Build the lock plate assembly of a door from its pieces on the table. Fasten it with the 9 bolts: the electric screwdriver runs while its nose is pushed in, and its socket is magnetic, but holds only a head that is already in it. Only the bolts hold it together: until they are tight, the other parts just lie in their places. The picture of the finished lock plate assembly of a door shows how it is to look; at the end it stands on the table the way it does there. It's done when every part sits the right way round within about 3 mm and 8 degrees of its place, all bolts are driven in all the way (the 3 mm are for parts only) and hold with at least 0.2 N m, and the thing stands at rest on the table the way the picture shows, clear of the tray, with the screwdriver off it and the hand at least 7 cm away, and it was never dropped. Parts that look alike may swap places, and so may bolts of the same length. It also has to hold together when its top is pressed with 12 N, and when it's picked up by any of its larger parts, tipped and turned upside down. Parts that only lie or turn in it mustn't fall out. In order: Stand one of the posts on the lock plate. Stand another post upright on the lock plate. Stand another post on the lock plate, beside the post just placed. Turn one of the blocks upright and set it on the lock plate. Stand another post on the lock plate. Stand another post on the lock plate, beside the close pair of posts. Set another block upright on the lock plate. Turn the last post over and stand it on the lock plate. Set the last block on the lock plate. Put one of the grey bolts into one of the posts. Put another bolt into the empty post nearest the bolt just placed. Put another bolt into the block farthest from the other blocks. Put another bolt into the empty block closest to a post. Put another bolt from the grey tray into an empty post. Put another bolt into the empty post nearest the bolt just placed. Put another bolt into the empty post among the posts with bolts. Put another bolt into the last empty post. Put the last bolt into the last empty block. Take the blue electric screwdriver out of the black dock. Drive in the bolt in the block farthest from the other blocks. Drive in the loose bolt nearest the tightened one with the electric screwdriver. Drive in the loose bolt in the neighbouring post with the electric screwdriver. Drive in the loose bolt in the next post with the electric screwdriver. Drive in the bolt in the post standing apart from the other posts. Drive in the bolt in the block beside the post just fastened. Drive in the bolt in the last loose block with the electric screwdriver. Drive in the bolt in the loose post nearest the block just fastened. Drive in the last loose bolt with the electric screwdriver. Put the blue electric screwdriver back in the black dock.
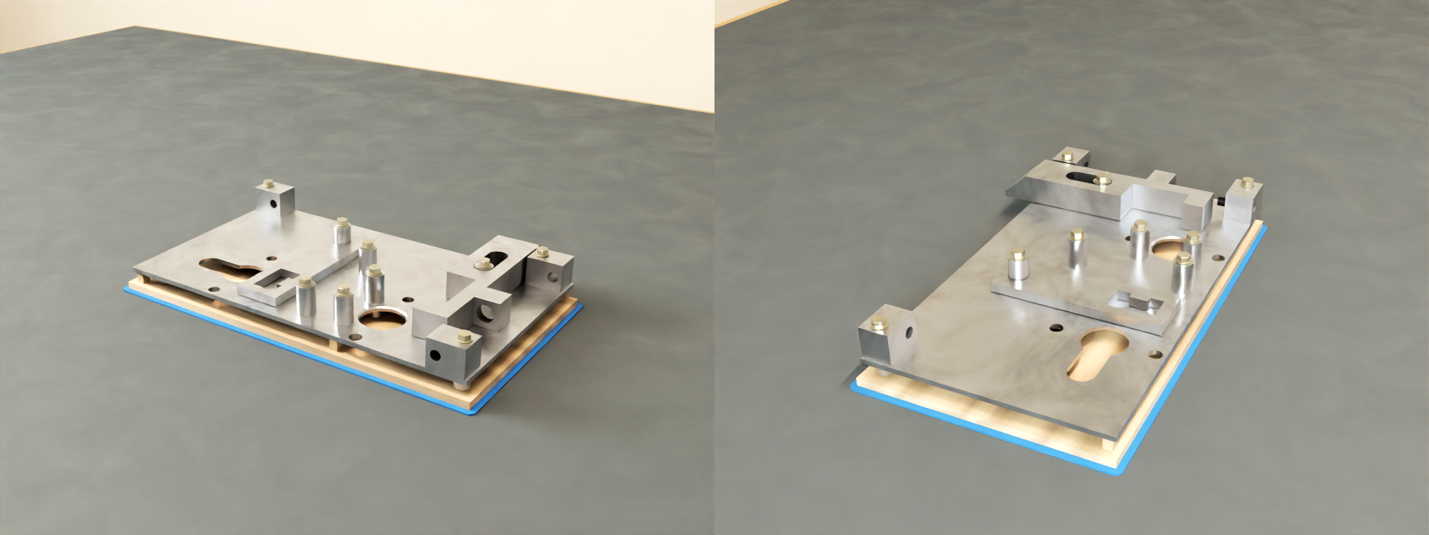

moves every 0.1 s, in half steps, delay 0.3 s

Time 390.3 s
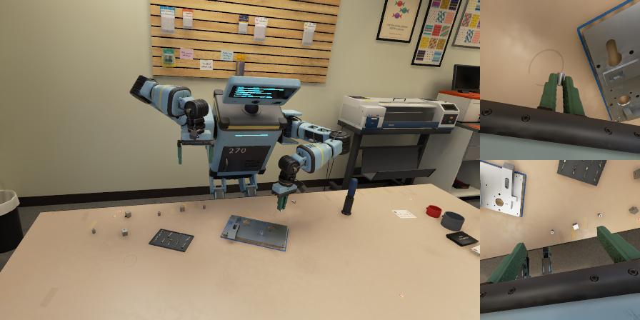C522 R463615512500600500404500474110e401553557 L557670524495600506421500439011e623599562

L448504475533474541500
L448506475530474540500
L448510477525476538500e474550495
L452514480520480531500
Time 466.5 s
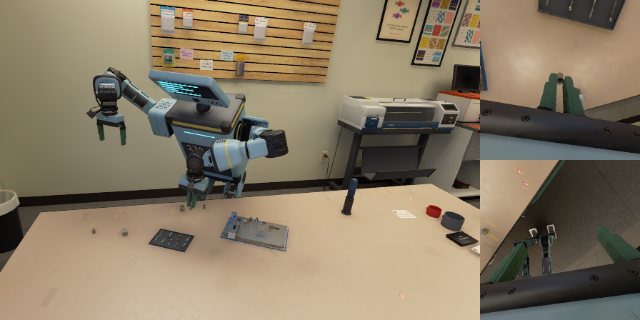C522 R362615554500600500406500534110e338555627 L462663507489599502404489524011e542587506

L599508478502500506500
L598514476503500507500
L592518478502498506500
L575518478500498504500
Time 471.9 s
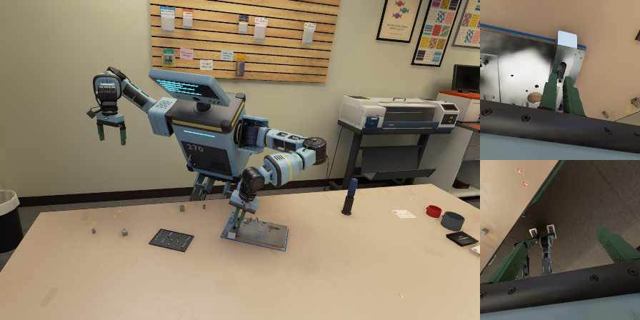C522 R362615554500600500406500534110e338554627 L508672495478597505405477523011e585599529

Re501506502 L497506503496500482500
L497500499495500481500e471482475
Re500506500 L497506503497500482500
L496502500497500486500e476486481
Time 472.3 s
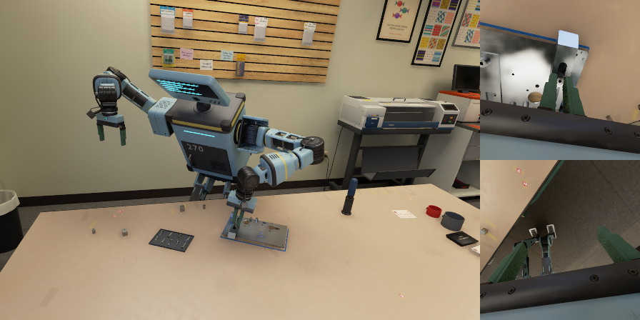C522 R362614554500600500406500535110e338554627 L508672495487599503404487523011e582598527

L499510503499500492500
L500504500
L500510500
L500510500
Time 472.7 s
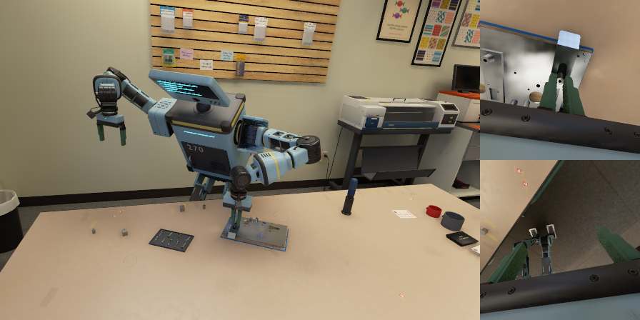C522 R362615554500600500406500534110e338555627 L507673496499600501403499523011e577595522

L500508500
L498506501
hold
hold
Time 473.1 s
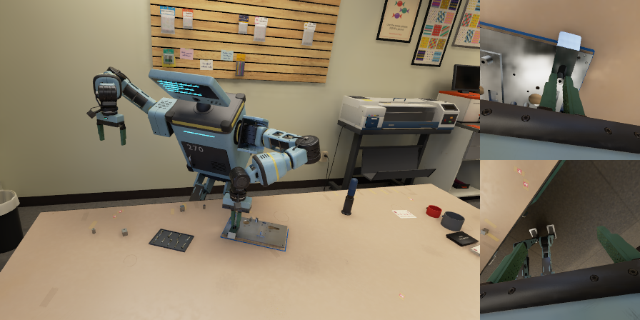C522 R362615554500600500406500535110e338554627 L507675496500600501403499523011e576595521

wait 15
L498502501500500500515
L498502501500500500506
L500502500
hold
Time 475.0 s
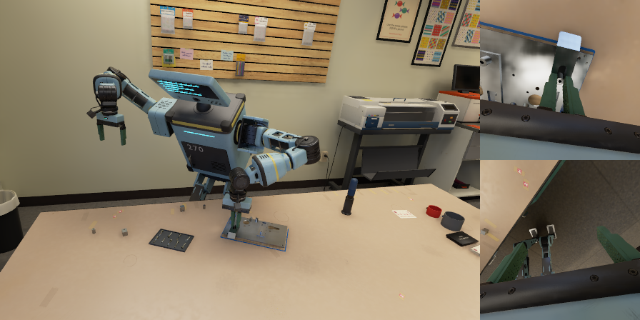C522 R362615554500600500406500534110e338554627 L507676496500600500403500523011e576595521

L502500499
L500490500
L496478501
L485464512502500499500
L472460528506500498513
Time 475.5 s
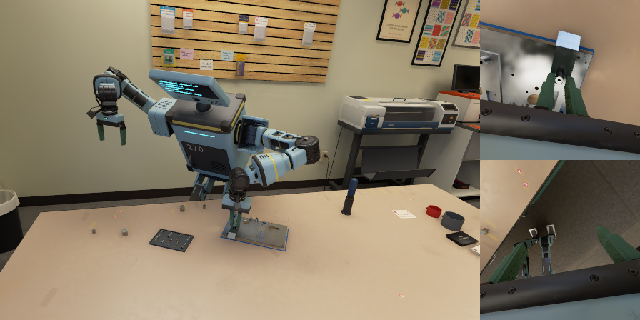C522 R362615554500600500406500535110e338554627 L507676496500600500403500524017e575595521

L455468551514500497500e466476479
L443482569519502495500
L433494578521502494500
L429502584521500494500e428492461
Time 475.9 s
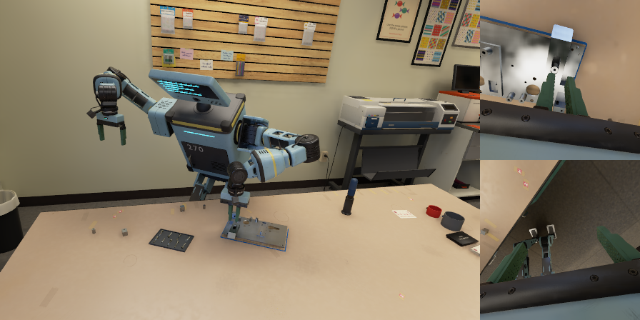C522 R362615554500600500406500534110e338554627 L504669499500600502403500523019e574593520

L428504587522500496500
L431506588522502496500
L431510584522502496500e413506469
Re499494498 L436518575519500495500
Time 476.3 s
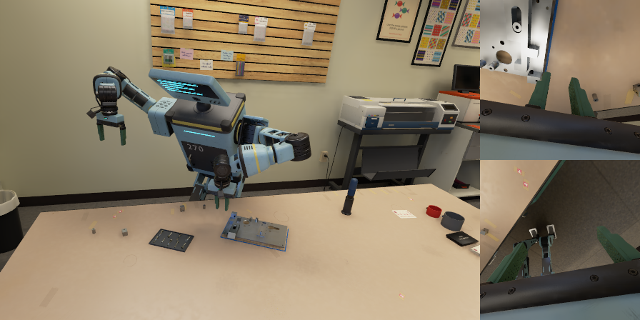C522 R362615554500600500406500535110e338555627 L490667515504599517403500524030e561590512

L448528560514500497500
L460534543510500498500
L479536525
L489526511
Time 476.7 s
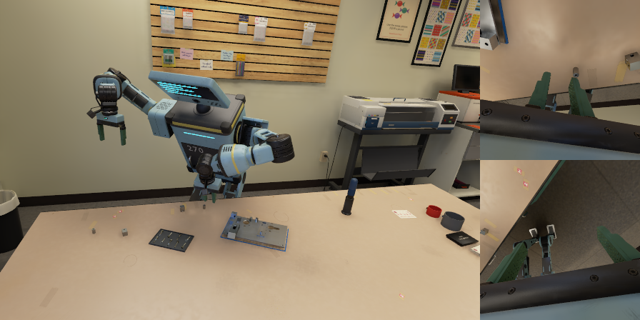C522 R362614554500600500406500535110e338555627 L476669533509595532403500525030e543591506

L497514503
hold
L499502498
hold
